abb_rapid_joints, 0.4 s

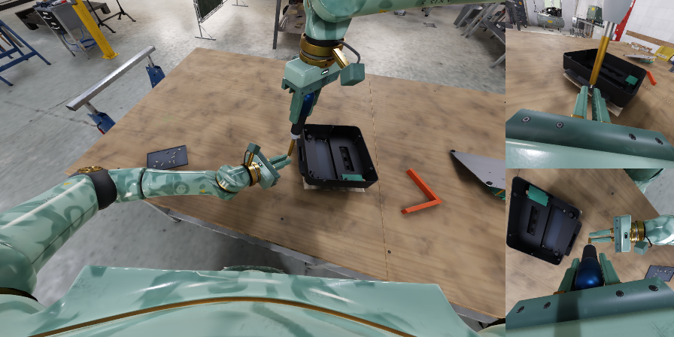R joints 128 24 -112 97 143 -94 56, 490 -96 262, -1 0 -100, -62 79 0, 35. L joints 59 27 -92 105 -20 -31 -89, 481 -87 84, 55 -80 -24, -82 -57 0, 10. Torso joints 271. Base. Head 3 58. Camera 163 3 531, 53 2 -85, 5 -100 0
T_ROB_R: MoveAbsJ [128.3,23.9,-112.0,97.4,143.1,-94.1,55.8], vmax, fine, tool0;
T_ROB_R: g_MoveTo 34.6;
T_ROB_L: MoveAbsJ [59.4,26.5,-91.7,104.6,-20.5,-30.7,-89.4], vmax, fine, tool0;
T_ROB_L: g_MoveTo 9.6;
Set_torso [271.0];
Set_base [0.0,0.0,0.0];
Set_head [2.6,57.9];

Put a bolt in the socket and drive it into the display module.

T_ROB_R: MoveAbsJ [131.4,29.7,-112.2,101.5,145.0,-96.6,55.3], vmax, fine, tool0;
T_ROB_R: g_MoveTo 25.3;
T_ROB_L: MoveAbsJ [59.2,27.5,-91.2,105.3,-18.2,-30.4,-87.9], vmax, fine, tool0;
T_ROB_L: g_MoveTo 9.8;
Set_base [0.0,0.2,0.0];
